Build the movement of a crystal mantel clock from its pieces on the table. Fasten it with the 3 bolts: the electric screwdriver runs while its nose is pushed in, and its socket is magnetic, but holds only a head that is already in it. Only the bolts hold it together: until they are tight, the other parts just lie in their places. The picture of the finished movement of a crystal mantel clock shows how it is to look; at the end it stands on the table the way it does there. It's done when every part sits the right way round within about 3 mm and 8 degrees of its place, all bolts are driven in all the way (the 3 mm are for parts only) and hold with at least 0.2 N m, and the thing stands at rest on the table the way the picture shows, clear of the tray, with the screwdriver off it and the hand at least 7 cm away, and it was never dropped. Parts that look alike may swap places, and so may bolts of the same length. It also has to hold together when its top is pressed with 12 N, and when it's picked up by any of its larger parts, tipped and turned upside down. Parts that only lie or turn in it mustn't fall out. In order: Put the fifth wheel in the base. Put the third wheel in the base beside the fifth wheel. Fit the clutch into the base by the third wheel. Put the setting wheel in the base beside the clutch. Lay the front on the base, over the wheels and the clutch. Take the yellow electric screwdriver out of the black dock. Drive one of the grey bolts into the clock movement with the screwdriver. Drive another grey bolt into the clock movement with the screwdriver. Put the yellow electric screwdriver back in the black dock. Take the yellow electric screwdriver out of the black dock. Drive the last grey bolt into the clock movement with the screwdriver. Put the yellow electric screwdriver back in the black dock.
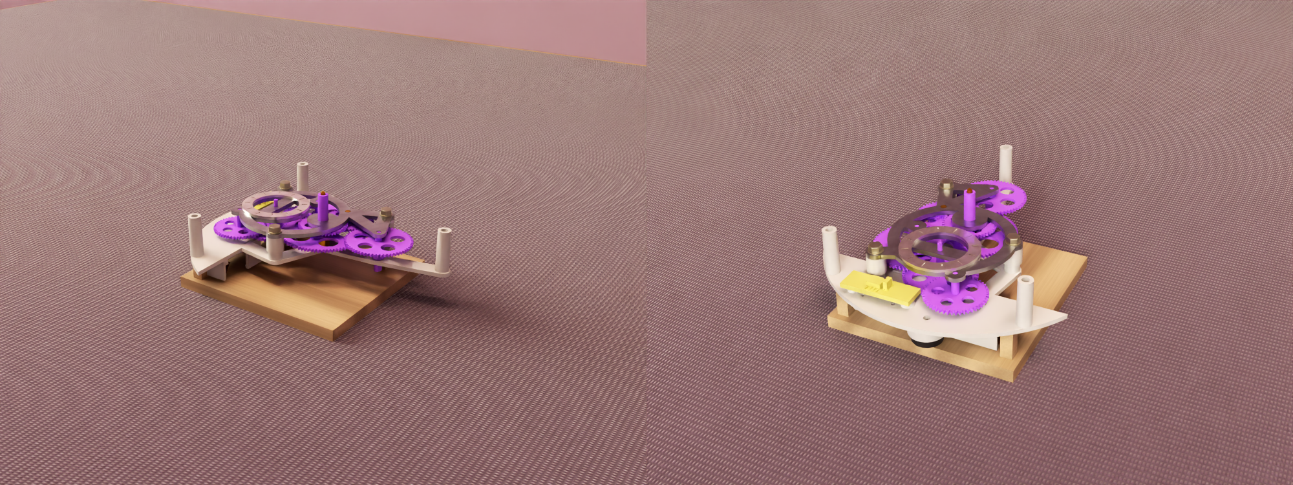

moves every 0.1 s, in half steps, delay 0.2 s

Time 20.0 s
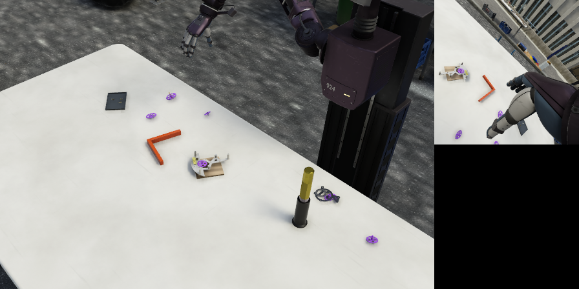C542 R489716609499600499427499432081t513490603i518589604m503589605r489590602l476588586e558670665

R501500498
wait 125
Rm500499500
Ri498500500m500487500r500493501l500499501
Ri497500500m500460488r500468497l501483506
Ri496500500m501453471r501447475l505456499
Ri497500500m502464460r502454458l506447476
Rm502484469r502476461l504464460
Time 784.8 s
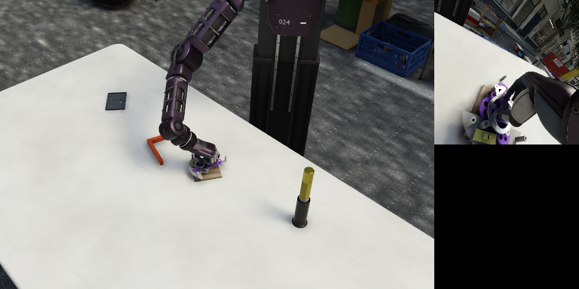C542 R495787541513599499599487500000t515531590i515548592m505537562r492534556l482533550e478716596

Rt500500499i500498498m500500499r500500499l500500499
Rt500502499i500498498m501500497r500500497l501500498
Rt500504499i500497498
Rm500500497l501500498
Rm500500497r500500498l500500498
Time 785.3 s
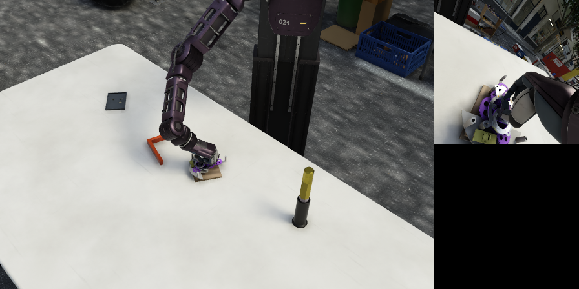C542 R495787541513599499599487500000t515531589i516545591m505537561r492534554l482533549e478716596

Rr500500498l500500498
Rm500500498r500500498
Rm500500498r500501498l500501499
Rl500501499
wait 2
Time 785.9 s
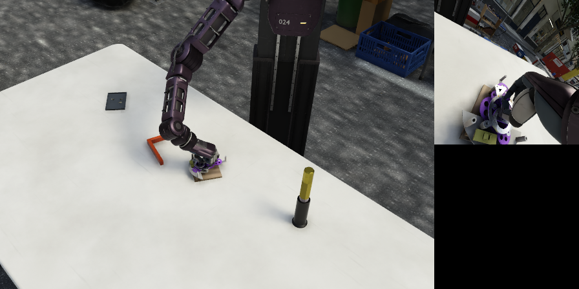C542 R495787542513599499599487500000t514531590i516545591m505537556r492535550l482533546e478716596

Rr500500499l500500499
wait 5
Rt501502500
hold
hold
Rt501503499
hold
hold
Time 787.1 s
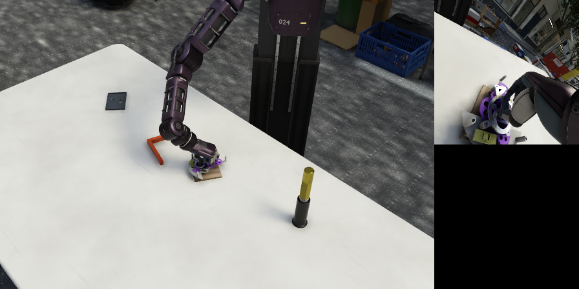C542 R495787541513599499599487500000t515531590i516545592m505537556r492535549l482534545e478716596

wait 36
Ri500498499
hold
hold
hold
hold
hold
hold
hold
hold
hold
Rt502507497i501494497l500500501
Rt503512493i503489493
Rt503516490i503486490m500501499r500501499l500501499
Rm500501498
Ri503485490r500501498
Rm500500498l500500499
hold
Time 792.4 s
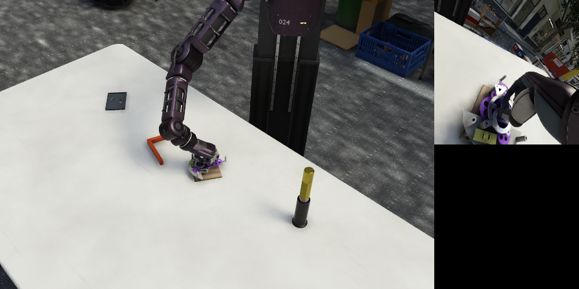C542 R495787541513599499599487500000t515532590i516545592m505538554r492536548l482535544e478716596

hold
hold
hold
hold
hold
hold
hold
hold
hold
hold
hold
hold
hold
hold
hold
hold
hold
Rt503516490
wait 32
Rt503514492i502487491
R502500501504502505500t503511494i502490493
R502500501506502509500t502509496i501492495
R502500501505502508500t502507497i501493496e493490496
Rt500506497
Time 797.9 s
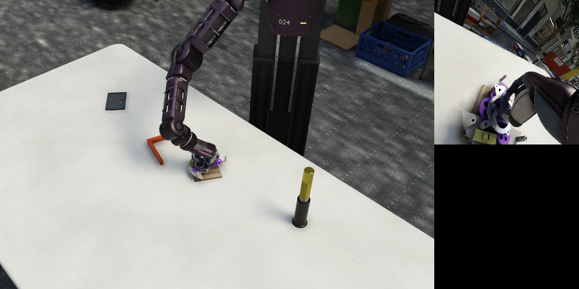C542 R495787541511599500599489499000t515532590i516545592m505538553r492536547l482535543e478716596

R502500501500500500500t500505498i501495497e502502501
hold
hold
hold
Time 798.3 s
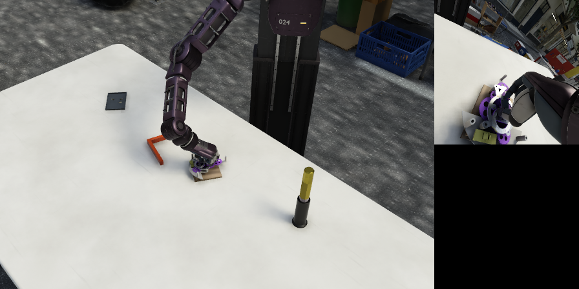C542 R495787541509600501600491499000t515532590i516545592m505538553r492536547l482535543e478715595

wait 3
Rt500504498i500496498
Rm500500501
Rr500500501
Rl500500501
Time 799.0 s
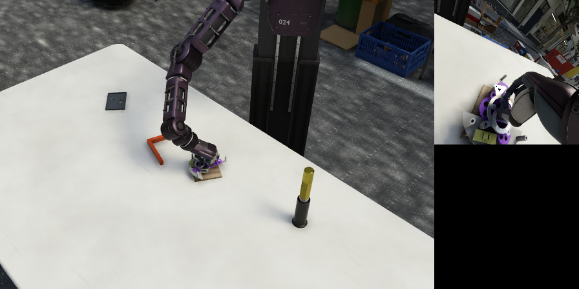C542 R495787541509600502600491499000t515532590i516545592m505538553r492536547l482535543e478715595

Rm500500501
R502500501502498501500t501503498i501497498
R503500502502494501500m500500501r500499501
R503500502500494500500m500500501
hold
R502500501500502500500i500497499
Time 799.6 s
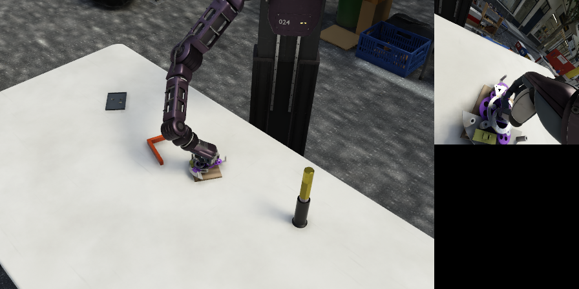C542 R495787542509600502600491500000t515532590i516545592m505537554r492536548l482535544e478715595

R502500501500504500500
R502500501500506500500
R503500499499506502500
R503500499499506502500
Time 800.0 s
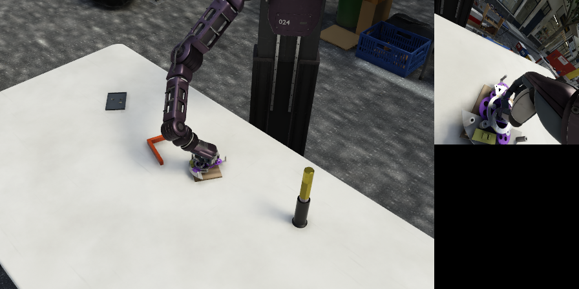C542 R495788542509600502600491501000t515531590i516545592m505537555r492535549l482535544e478715595

hold
R501500498500506500500t500503499
R501500498500504500500
R502500501500500500500
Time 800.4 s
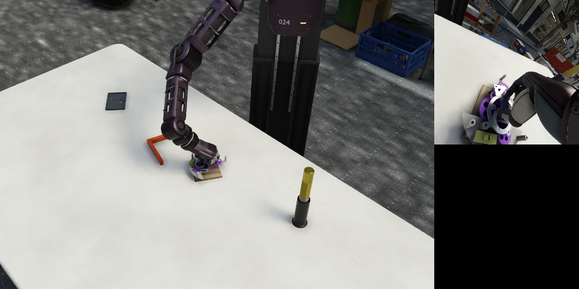C542 R495788541508600502600492497000t515531590i516544592m505537555r492535549l482535544e478715596

R502500501500496500500
R502500501500494500500
hold
hold
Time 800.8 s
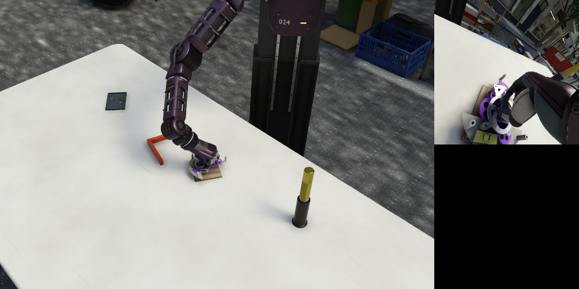C542 R495788541509600502600492496000t515531590i516544592m505537555r492535549l482535544e478715596

hold
hold
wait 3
Re528532508
hold
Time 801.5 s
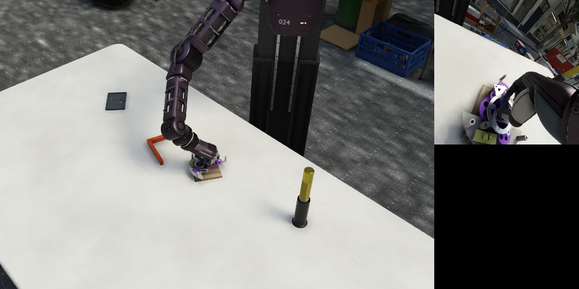C542 R495788541509600502600492498000t515531590i516544592m505537555r492535549l482535544e478715595

Rt500504499
Rt500503499
Rt500501499i500499499
Rt500499500i500501500
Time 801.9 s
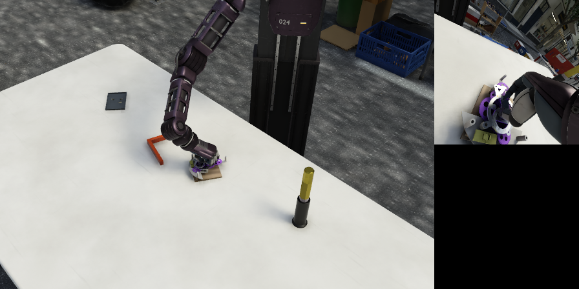C542 R495788541509600502600491498000t515532590i516545592m505537555r492535549l482535544e482719597

Rt500497500i500503500
Rt500496500i500504500e494494499
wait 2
Rt500497501
hold
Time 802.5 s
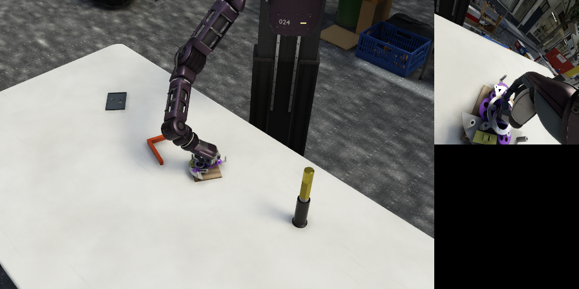C542 R496788542508600502600492498001t515529589i516548592m505537555r492535549l482535544e481718596

R502498501t500497501
hold
R500492500
R500482500e485486502
R500472496t500500501i499502500m500500501r500500501l500500501
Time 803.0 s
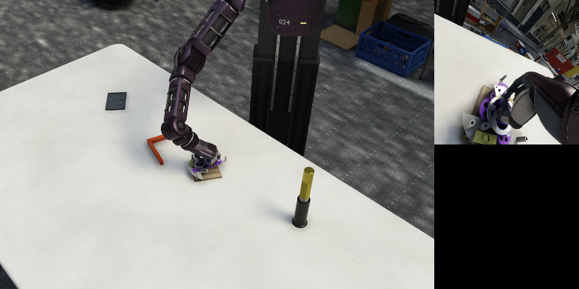C542 R496787542508600502600492498003t515527590i516549592m505537555r492535549l482535544e481718597

R503466492t500502500m500499504r500499503l500499503e477476495
R505472489m500500505r500499504l500498504
R502480485t500502500m500500505r500499504l500499504e491482485
R503490488m500499503r500500503
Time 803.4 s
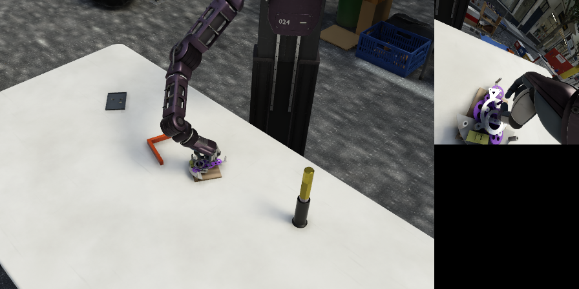C542 R495782540508600502600492498004t515527590i515550592m505537557r492534551l482534546e477715597

R501494494m500500502r500500502
Rr500500502l501500501
Rm500500501
hold
hold
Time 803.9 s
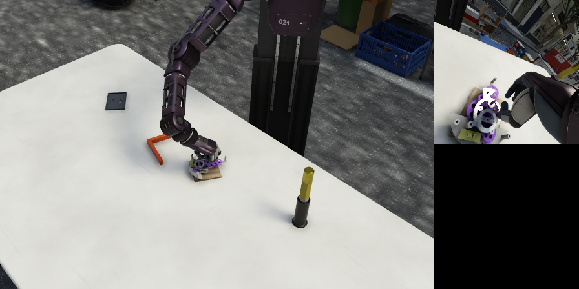C542 R495780538509600502600492498003t515529590i515551592m506537562r492534555l482533549e476713595

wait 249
R503498499
R510488487497498501500
R523470470496498500500e498484480
R542446448491496499500e496472469
R559426435489496498500e495458459
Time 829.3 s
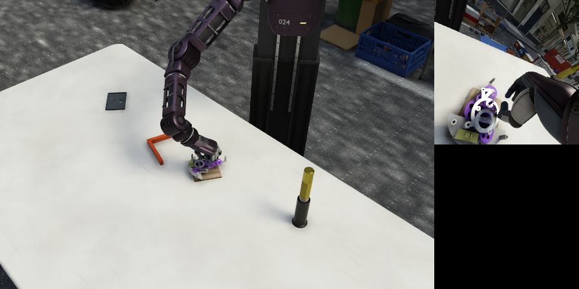C542 R496779537508600501600492499002t515529590i515551592m506536562r492534556l483533550e476713594

R573406428488496497500e495448452
R583392434488496497500e494434449
R589384445490496496500e494424449
R587384462495496497500e493414451
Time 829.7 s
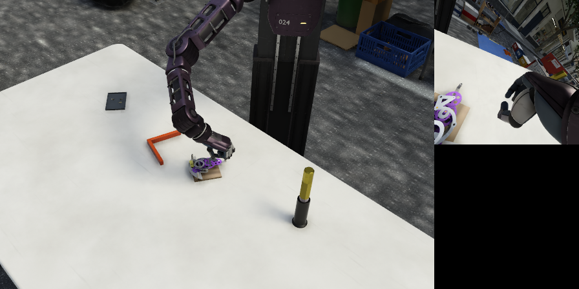C542 R508764523510599494600490502002t515529590i515551592m506536562r492534556l483533550e476705587

R580392481499498497500e492412460
R569402498503502499500e493410470
R555416511507504500500e495416478
R543430518509506501500e495422485
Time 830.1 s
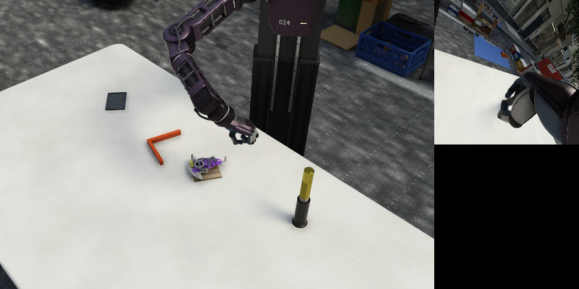C542 R525742516511599491599489505002t515529590i515551592m506536562r492534556l483533550e474689577

R532446520511508502500e495434490
R522462518509508501500e496450495
R512476515507506500500
R506486509
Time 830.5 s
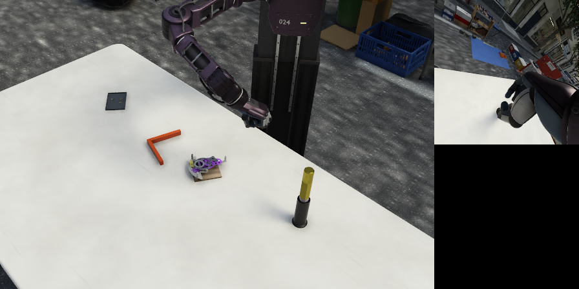C542 R532729520509600497600491499002t515529590i515551592m506536562r492534556l483533550e473673574

hold
hold
hold
hold
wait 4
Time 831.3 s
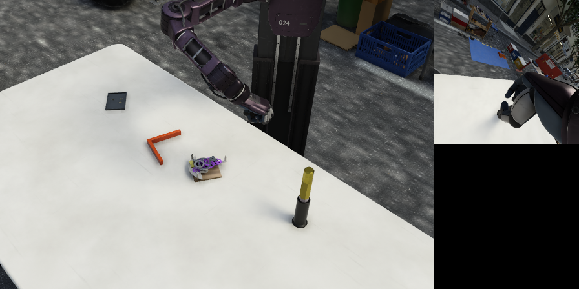C542 R533727521510600499599490497002t515529590i515551592m506536562r492534556l483533550e473670574

B503503500
B510511500
B519522500
B528532500
B534540500
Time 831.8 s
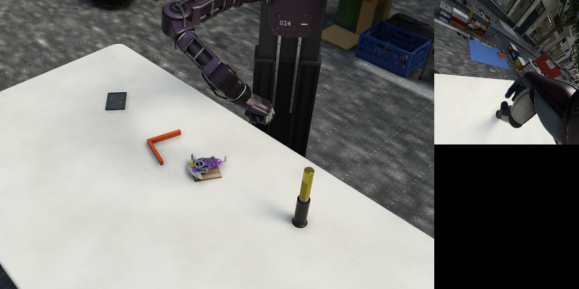C542 R535727519510599499599490497002t515529590i515551592m506536562r492534556l483533550e474670572

B538544500
B540545500
B538542500
B533538500
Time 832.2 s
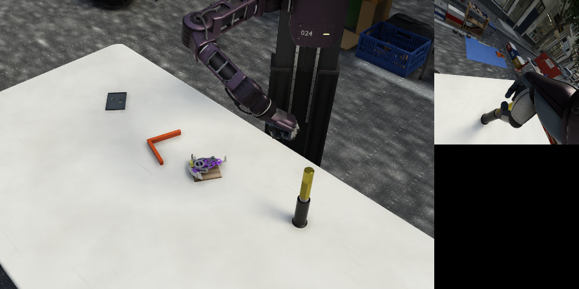C542 R552727501510600499600490497002t515529590i515551592m506536562r492534556l483533550e489670556

B527531500
B519522500
B509511500
hold
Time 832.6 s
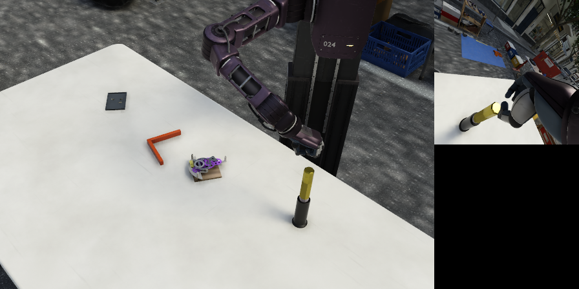C542 R565727485510600499600490497002t515529590i515551592m506536562r492534556l483533550e503670539

hold
hold
hold
hold
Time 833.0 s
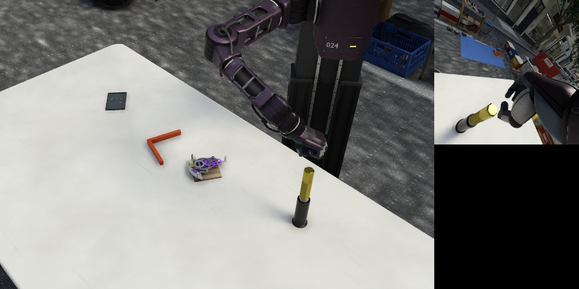C542 R565727485510600499599490497002t515529590i515551592m506536562r492534556l483533550e505669537

hold
hold
hold
hold
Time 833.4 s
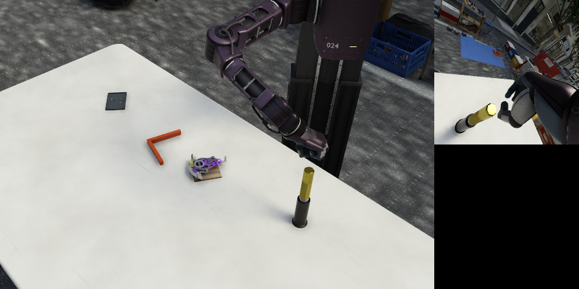C542 R566727484510600499599490497002t515529590i515551592m506536562r492534556l483533550e506670536

hold
hold
hold
hold
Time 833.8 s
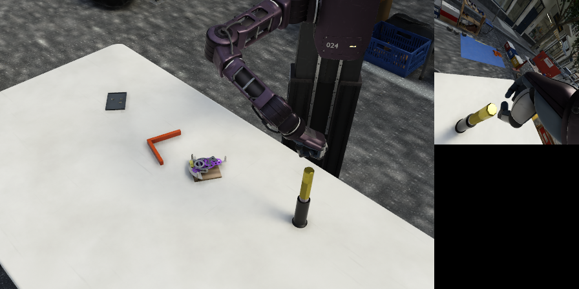C542 R566727484510600499599490497002t515529590i515551592m506536562r492534556l483533550e505670537

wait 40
Rt500499501i500501502m500500501
Rt500494507i499509509m499501510
Rt499479513i500522513m498511528
Rt499469512i503532510m498534539
Rt500468506i503527504m500551532
Rt499479500i505514500m501539515
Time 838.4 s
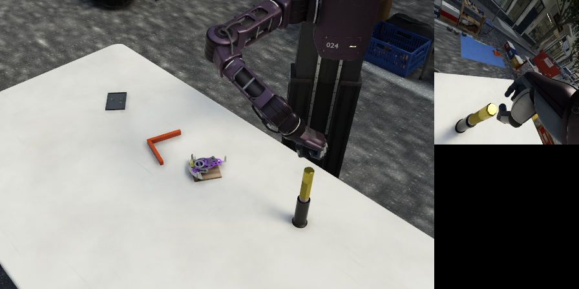C542 R566727484510600499599490497015t515522598i514561601m505537574r492534556l483533550e506670537

Ri504506499m502523502
Rm501509499
hold
Ri500502499
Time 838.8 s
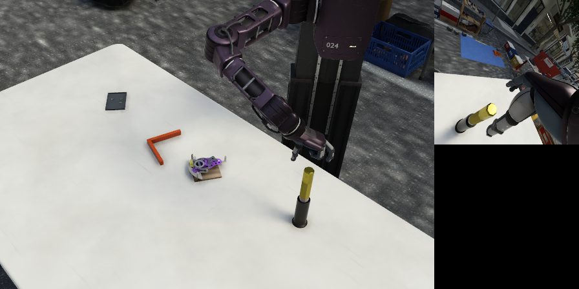C542 R566727484510600499599490497081t514491603i519587605m505585605r492534556l483533550e506670537

hold
Rt500503501i500499500m500497500
Rt500515501i500489500m500487500
hold
Rt500509500m500488500
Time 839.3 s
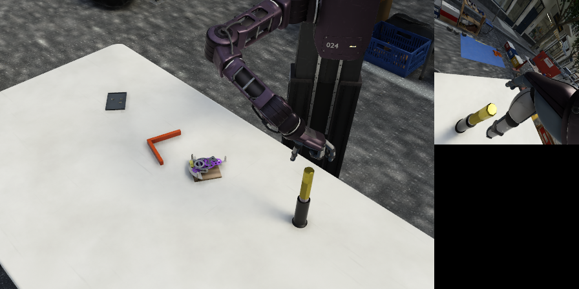C542 R566727484510600499599490497081t513490603i520585606m505589605r492534556l483533550e506670537

Rt499504500i500499499m500495500
Ri500499500m500497500
hold
Rt500501500
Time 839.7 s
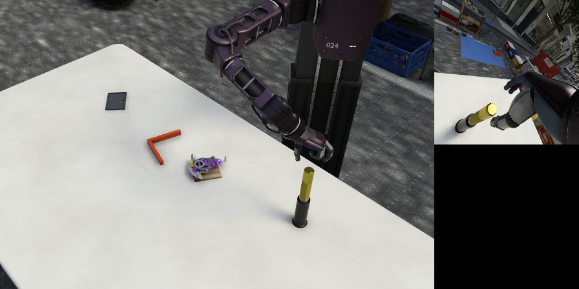C542 R566727484510600499599490497058t513504604i520575605m505574605r492534556l483533550e506670537

Ri500499500
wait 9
R503502502
R508514503501508506500
R512530503500516512500
R515546502502518513500
R513556501501514510500
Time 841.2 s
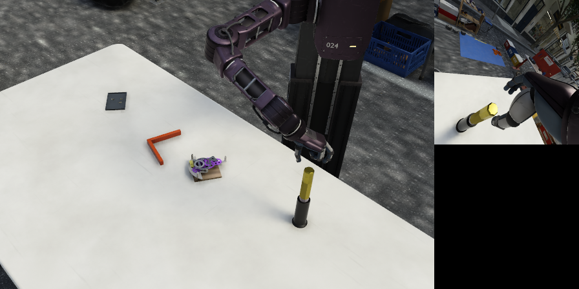C542 R566729484507600499600493494056t512505604i520574605m505574605r492534556l483533550e506670536

R508562503500508507500
R502560501e509524494
R501554503
R499548502
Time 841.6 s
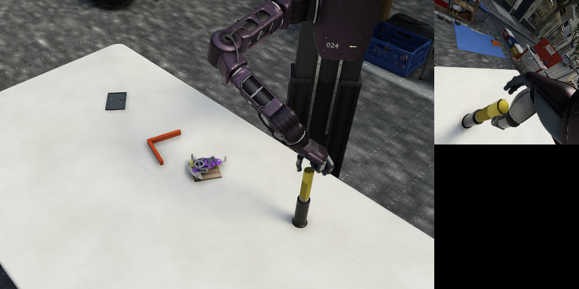C542 R568740484501600500599499486056t512505604i520574605m505574605r492534556l483533550e508672535

R502540501
R502534501
R503526502
R503518502
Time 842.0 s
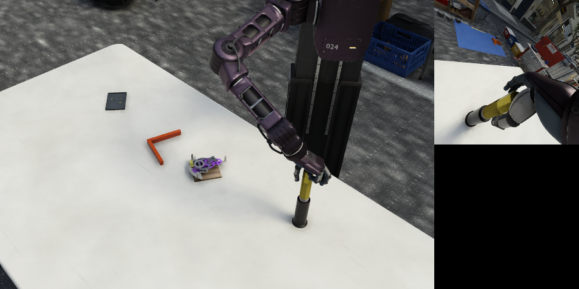C542 R567750484501600499599499486056t512505604i520574605m505574605r492534556l483533550e509678534

R502510501
R502504501
hold
hold
